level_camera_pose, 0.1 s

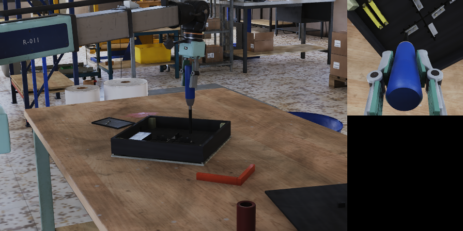R 41 359 1840, -10 99 -8, -61 0 79, 31. Base. Camera 583, -1 25 97, 100 2 0
R510590710490599492439500579031 B500500500

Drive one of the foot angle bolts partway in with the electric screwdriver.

R510592715490599492439500580022
